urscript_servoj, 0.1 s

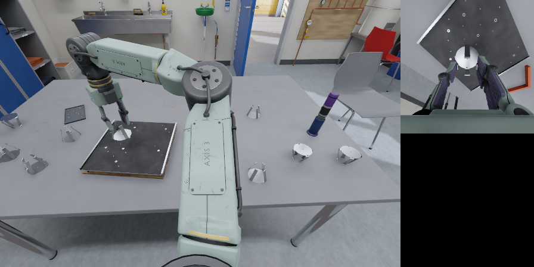R joints 12 113 -93 75 -67 93 20, 747 271 166, 0 -1 -100, 69 -73 1, 42. Torso joints 580. Base. Camera 240 -4 557, 74 -3 -67, -4 -100 0
servoj([0.2084, 1.9779, -1.6244, 1.3162, -1.1648, 1.6285, 0.3522])
rq_move(165)
set_torso([0.580])
set_base([0.000, 0.000, 0.0000])

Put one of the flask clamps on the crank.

servoj([0.1659, 1.9758, -1.6405, 1.2965, -1.1597, 1.6176, 0.4533])
rq_move(178)
set_base([0.000, 0.000, -0.0001])
